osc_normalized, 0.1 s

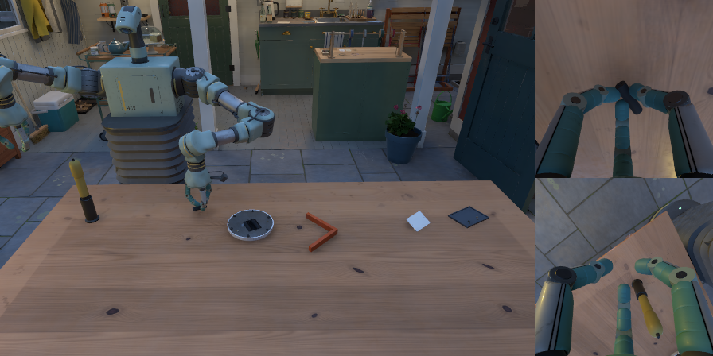R 457 -291 1045, -18 -15 -97, -45 89 -5, 32, tips 0 -24 147, 21 12 147, -21 12 147. L 456 273 800, 0 0 -100, 90 43 0, 11, tips 0 16 147, 10 -8 145, -9 -8 144. Base. Camera 1527 524 1545, -86 -1 -51, -1 100 -1

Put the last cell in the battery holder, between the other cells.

[0.000, 0.000, 0.000, 0.000, 0.000, 0.000, 0.54, 0.000, 0.000, 0.000, 0.000, 0.000, 0.000, 0.000, 0.000, 0.000, 0.000, 0.000, 0.019, 0.000, 0.000, 0.000, 1.00, 0.000, 0.000, 0.000, 0.000, 0.000, 0.000, 0.000, 0.000, 0.000, 0.000, 0.000, 0.000]
